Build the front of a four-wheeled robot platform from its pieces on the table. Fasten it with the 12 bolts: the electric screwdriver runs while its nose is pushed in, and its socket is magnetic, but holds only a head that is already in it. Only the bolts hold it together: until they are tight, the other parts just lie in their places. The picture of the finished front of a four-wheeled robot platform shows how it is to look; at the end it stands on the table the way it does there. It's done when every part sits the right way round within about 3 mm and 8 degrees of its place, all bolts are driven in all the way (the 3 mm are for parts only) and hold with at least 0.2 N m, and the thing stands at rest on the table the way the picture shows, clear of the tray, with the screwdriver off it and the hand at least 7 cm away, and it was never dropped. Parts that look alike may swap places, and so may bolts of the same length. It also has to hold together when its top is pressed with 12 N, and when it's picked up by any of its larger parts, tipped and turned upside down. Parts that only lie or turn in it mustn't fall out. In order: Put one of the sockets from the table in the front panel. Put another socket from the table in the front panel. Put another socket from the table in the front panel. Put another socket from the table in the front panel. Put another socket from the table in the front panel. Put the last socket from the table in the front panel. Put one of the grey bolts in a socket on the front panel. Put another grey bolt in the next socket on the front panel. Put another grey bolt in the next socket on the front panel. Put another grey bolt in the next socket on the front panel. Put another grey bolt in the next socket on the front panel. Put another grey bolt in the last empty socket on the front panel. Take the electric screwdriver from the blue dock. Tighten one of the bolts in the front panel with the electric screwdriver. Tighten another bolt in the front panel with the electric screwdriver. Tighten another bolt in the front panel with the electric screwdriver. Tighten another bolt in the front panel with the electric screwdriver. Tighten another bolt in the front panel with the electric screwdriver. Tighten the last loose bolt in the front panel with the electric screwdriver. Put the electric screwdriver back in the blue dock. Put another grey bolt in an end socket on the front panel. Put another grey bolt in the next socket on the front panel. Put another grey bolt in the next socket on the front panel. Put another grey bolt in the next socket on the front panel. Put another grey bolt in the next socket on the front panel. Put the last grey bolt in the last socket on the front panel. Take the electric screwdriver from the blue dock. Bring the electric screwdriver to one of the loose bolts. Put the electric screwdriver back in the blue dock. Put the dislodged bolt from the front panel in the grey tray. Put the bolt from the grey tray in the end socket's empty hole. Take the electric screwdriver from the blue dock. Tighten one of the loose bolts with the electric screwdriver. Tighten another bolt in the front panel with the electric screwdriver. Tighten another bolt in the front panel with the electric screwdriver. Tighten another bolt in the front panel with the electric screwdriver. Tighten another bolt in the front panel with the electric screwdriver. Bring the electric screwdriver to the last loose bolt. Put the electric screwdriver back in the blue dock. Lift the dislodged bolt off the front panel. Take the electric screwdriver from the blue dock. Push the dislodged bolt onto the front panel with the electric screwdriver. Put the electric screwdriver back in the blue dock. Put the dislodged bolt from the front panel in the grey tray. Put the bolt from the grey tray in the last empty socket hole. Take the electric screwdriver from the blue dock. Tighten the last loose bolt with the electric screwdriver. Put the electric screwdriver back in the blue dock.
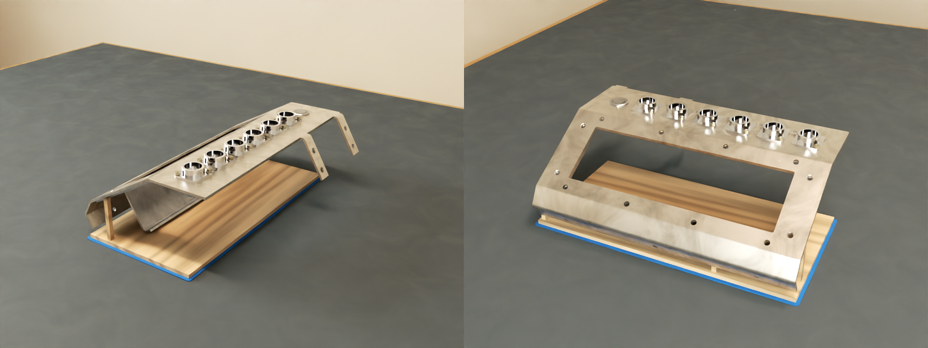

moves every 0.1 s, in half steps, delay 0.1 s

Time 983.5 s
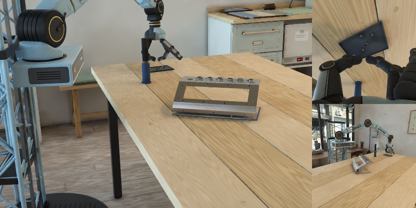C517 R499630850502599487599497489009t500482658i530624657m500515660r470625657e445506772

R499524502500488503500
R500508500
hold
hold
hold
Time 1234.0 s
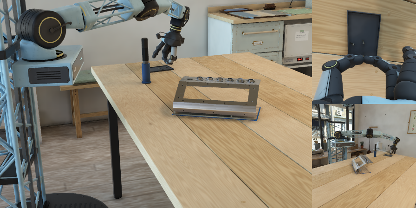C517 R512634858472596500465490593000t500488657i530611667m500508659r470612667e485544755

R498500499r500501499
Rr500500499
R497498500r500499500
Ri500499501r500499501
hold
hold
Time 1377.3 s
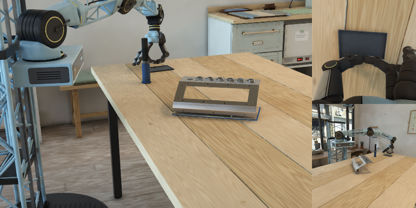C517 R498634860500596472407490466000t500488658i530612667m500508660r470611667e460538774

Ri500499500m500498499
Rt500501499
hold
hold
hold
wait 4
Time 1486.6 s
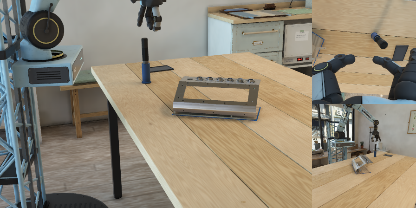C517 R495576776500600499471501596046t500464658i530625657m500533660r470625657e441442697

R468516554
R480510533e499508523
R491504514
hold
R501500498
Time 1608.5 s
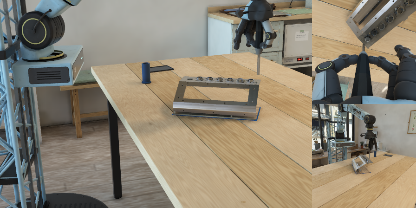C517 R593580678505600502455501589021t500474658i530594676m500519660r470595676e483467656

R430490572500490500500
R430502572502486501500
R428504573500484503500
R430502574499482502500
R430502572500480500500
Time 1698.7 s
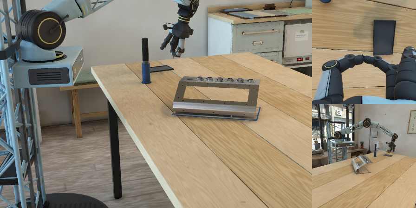C517 R523618832473596504473488596000t500488658i530615665m500509660r470611668e483507743

R536452413500524500500
R535454412501526498500
R538458411503528500500
R539462410503530500500
R540470408503530500500
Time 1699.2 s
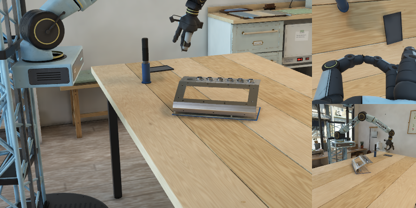C517 R533606809476596513497486599000t500488658i530615665m500509660r470610668e485487723

R540476406501530498500
R541484404501532498500
R541492404501534498500
R538496401501534498500
R538498401501534498500
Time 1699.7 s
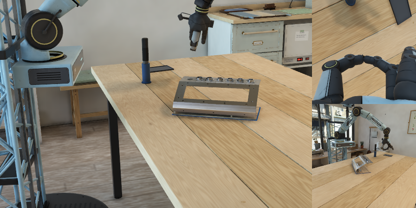C517 R544601784483596521527484595000t500488658i530615665m500509660r470610668e483474705

R538498404503534497500
R539498407503534497500
R538498404503532497500
R540498403501532496500
R537498403500532497500
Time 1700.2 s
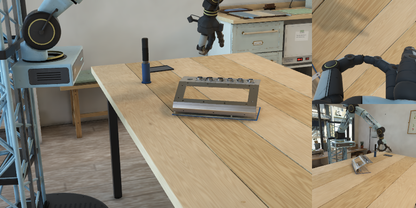C517 R555601758493596528555480581000t500488658i530615665m500509660r470610668e480467690

R537494403500532497500e489478467
R540494403501532496500
R540498406501530496500
R540504406500528497500
R537506406500526497500
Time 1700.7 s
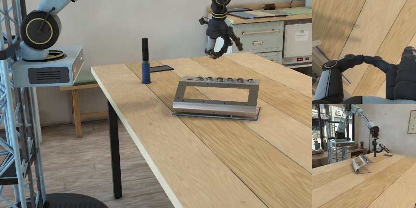C517 R566600732505596529575478562000t500488658i530615665m500509660r470610668e478462680

R536506405500524497500
R537506403500522497500
R540508406500520497500
R541506404498518499500
R542504403498512499500
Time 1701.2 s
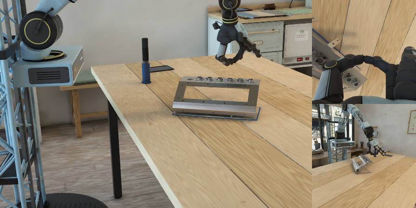C517 R577602707513595527586476544000t500488658i530615665m500509660r470610668e480463670

R541504404
R541508404498502499500
R541510407
R538512411e522528461
R530516426
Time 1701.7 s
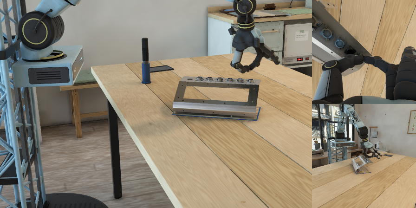C517 R588604681514596526588476541000t500488658i530615665m500509660r470610668e485468659

R520520454
R510518479
R504510493
hold
hold
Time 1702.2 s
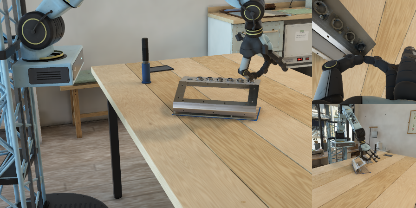C517 R592608672514596526588476541000t500488658i530615665m500509660r470610668e489473654

hold
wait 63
R496502502
R495506503
R493510505
R493512505502500501500
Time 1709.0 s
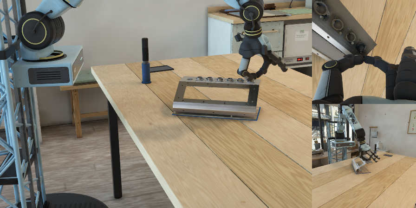C517 R592609673514596526588476541000t500488658i530615665m500509660r470610668e488473654

R495508503
R497504500
R498502499
hold
hold
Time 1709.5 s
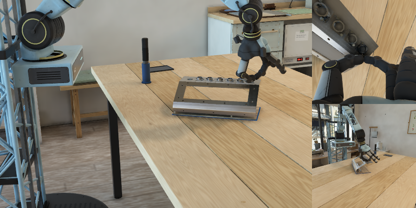C517 R591611673514595526588476541000t500488658i530615665m500509660r470610668e489474653

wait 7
R500502500
R499504502
R499504502
R497502500
R498502499
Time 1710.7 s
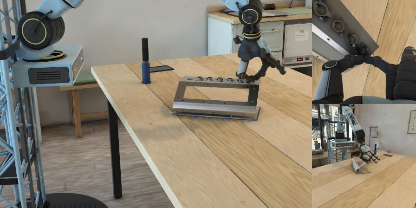C517 R590611673514595526588476541000t500488658i530615665m500509660r470610668e489474653

R500502500
hold
hold
R500500500
hold
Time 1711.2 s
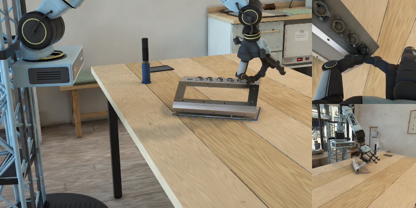C517 R590612673514595526588476541000t500488658i530615665m500509660r470610668e489474653

hold
hold
hold
hold
hold
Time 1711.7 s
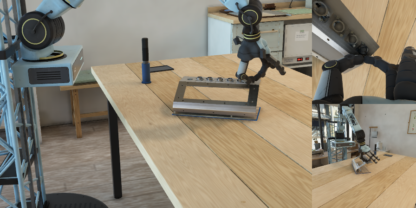C517 R590612673514595526588476541000t500488658i530615665m500509660r470610668e489474653

hold
R500502500
R499504502
hold
Ri500501499m500499499
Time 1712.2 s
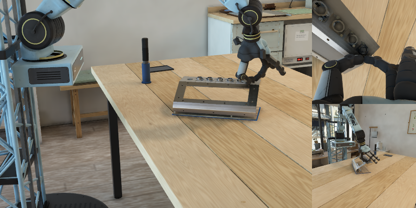C517 R590612673514595526588476541000t500488658i530615665m500509660r470610668e489474653

Rt500501500i500501500m500499500
Rt500499500m500501500
Ri500501499
Rt500496500i500505496m500504500r500506496
Rt500498500i500507494r500510493
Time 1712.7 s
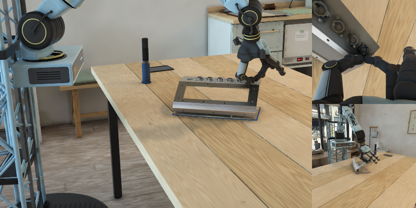C517 R590612674514595526588476541000t500487658i530615665m500509660r470610668e489474653

Rt500498500i500507494r500511492
Ri500506495r500508493
Rr500505496
R500498500i500502498r500503497
R500494500i500501499
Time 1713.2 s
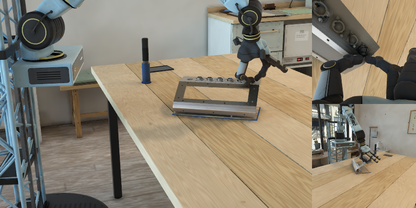C517 R590612674514595526588476541005t500485658i530624658m500513660r470622659e489474653

R500490500r500501499
R498488499t500498500m500502500
R498486499
R500488500
R500494500
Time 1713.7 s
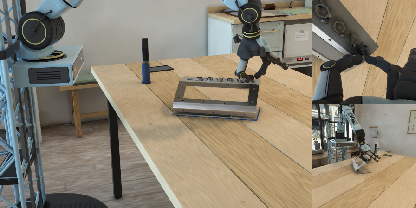C517 R590610673514595526588476541007t500484658i530625657m500514660r470625657e488473654

hold
hold
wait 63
R497490503t500497500m500503500
R491470511t500494500m500506500
R478450523500496500500t500490501m500510500
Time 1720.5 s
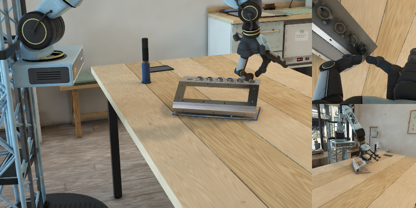C517 R590608674514595526588476541011t500482658i530625657m500516660r470625657e488472654

R463436542497490500500t500489500m500511500
R453436557496482502500t500488502m500512500
R448436566495472503500t500489500m500510500
R446440564493466505500
R443438565492462504500
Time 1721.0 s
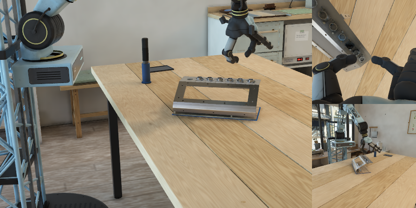C517 R578591687509596525580478555040t500467658i530625657m500531660r470625657e477461659

R442438566492458504500
R442438569492456504500
R444444570490454502500
R441452576489452501500
R437464578489452501500
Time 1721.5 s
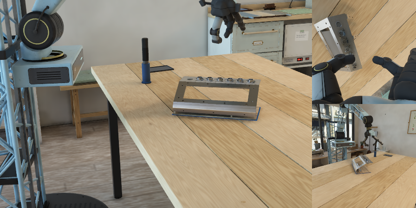C517 R563575704500598518552485584046t500464658i530625657m500533660r470625657e465452667

R435474581489452501500
R432486581490452499500
R430494580491452498500
R430500577491454498500
R432500581493458496500
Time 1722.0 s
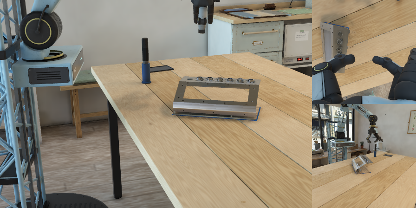C517 R544571725496600507510493599046t500464658i530625657m500533660r470625657e457446675

R429500584493462496500
R431498583494464495500
R429500582495468496500
R429504576497476497500
R429508576498484499500e477494533
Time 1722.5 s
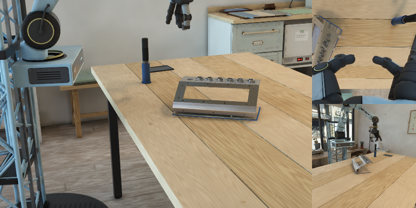C517 R525571747498600500476499597046t500464658i530625657m500533660r470625657e449443683

R427510577
R428514580500498500500
R432518578
R433520577
R433522577
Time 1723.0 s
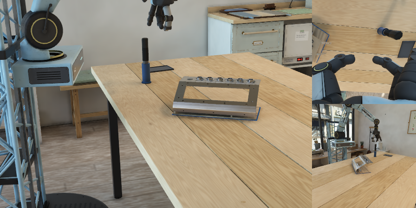C517 R506575768499600499471501596046t500464658i530625657m500533660r470625657e445443692

R433522574
R431520573
R440516565
R460510545
R481506523
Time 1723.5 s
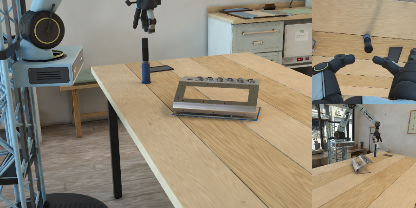C517 R489580787499600499471501596046t500464658i530625657m500533660r470625657e444445702

R494502508
R499500502
hold
hold
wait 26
R498502499500496500500
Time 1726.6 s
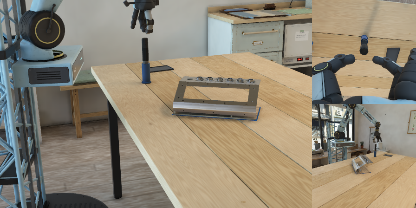C517 R487580789499600500471500596046t500464658i530625657m500533660r470625657e444446704

R494510498502480501500
R490520497503466503500
R490540499503464503500
R493556502502472501500
R496564502
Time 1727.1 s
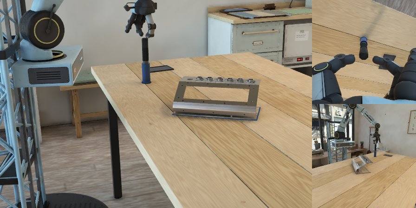C517 R486587789498600501450498587046t500464658i530625657m500533660r470625657e448447704

R497566500500496500500
R498566499
R503564500
R502558501
R497550500
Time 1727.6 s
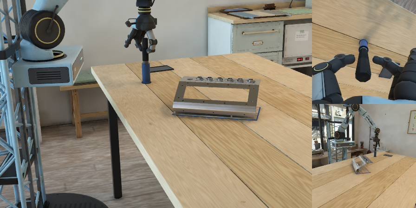C517 R486605789497600500447498585046t500464658i530625657m500533660r470625657e456454711

R497534500
R501520498
hold
hold
hold
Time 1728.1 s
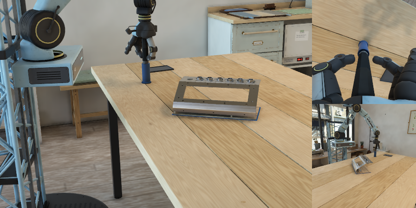C517 R485611789497600500447498585046t500464658i530625657m500533660r470625657e459458714

hold
R500500500
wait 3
R500502500
R500504500
R500506500
R498506499
R498506499
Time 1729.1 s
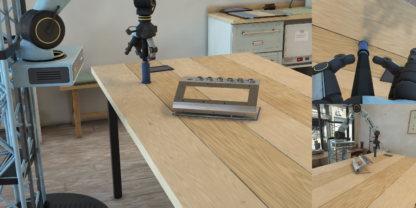C517 R486612789497600501447498585046t500464658i530625657m500533660r470625657e460458715

R498506499
R497506500
R497506500
R497508500
R500500500
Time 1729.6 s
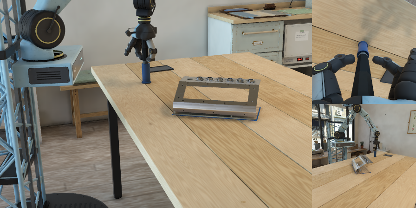C517 R485614789497600501447498585046t500464658i530625657m500533660r470625657e460459715

R501498498
hold
hold
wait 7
R500502500501500498500t500499500m500499500
Rt500503500m500496500
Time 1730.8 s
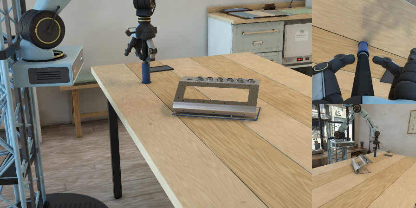C517 R485614789497600501447498585046t500464658i530625657m500533660r470625657e460459715

R498502499m500495500
Rm500495500
R500502500t500504500m500495500
Rt500506500m500495500
Rm500495500
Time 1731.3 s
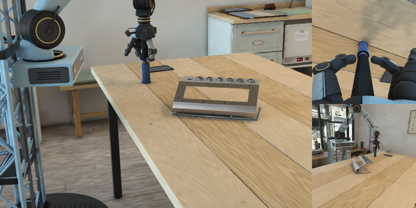C517 R485614789498600501447498585037t500467658i530625657m500528660r470625657e459458715

Rt500504500m500495500
Rt500503500m500495500
Rt500498500m500495500
Rm500495500
Rt500502499i500499501m500496498r500499501
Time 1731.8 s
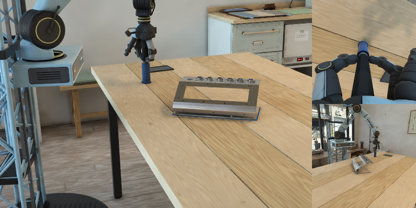C517 R485614789498600501447498585026t500471658i530625657m500520661r470625657e459458715

Rt500508497i500495505m500489494r500493506
Rt500513494i500493506m500482489
Rt500512494i500492507m500482489r500493506
Rt500513494i500490507m500480489r500492506
Ri500493505r500492506
Ri500494504r500492506
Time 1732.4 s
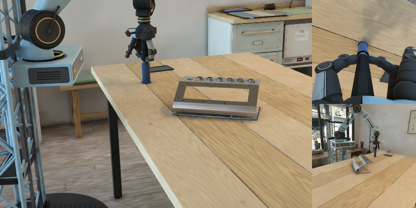C517 R485614789498600501447498585022t500473657i530615665m500519659r470617664e459459715

Ri500492505r500492505
Rr500492505
Ri500494504
Ri500495503r500493504
hold
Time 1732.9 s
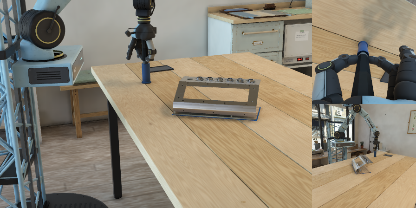C517 R485614789498600501447498585021t500474658i530604672m500519660r470605672e459458715

Ri500499500
Ri500499500r500497501
Ri500499500
Ri500497501r500498501
Ri500496502r500497501
R500494500i500496502r500496501
R500484500i500496502r500497501
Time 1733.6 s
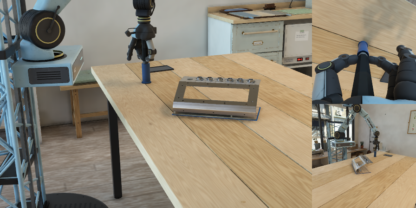C517 R485614789498600501447498585021t500474658i530599675m500519660r470598675e459458715

R500466497t500513494
R500446497
R501430496m500480489
R503424497
R501424498
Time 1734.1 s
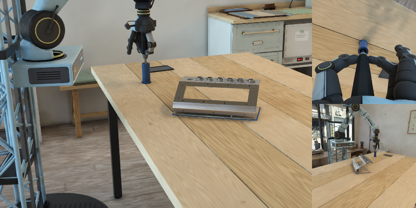C517 R485603789498600501447498585021t500474658i530595676m500519660r470595676e455454710

R502426501
R500438500
R500454500
R502474501
hold
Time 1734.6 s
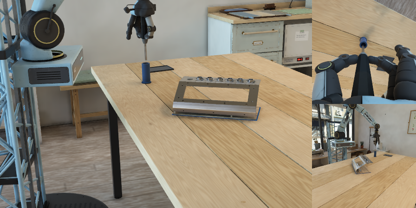C517 R485586788498600501447498585021t500474658i530595677m500519660r470595676e448447703

hold
hold
hold
hold
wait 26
R506490490
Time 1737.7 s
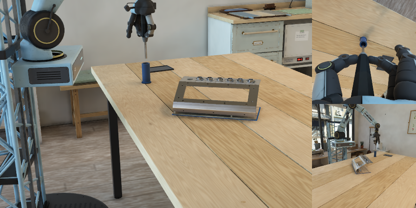C517 R485585789498600501447498585021t500474658i530595677m500519660r470595676e448447703

R519476477
R537468458
R553468440
R562470429
R564470426
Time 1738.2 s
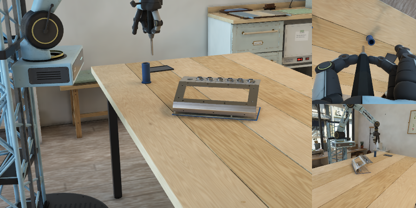C517 R495579778498600501447498585021t500474658i530595677m500519660r470595676e447445697

R566470427
R566474430500502500500
R567476429
R570480428499502502500
R572482427
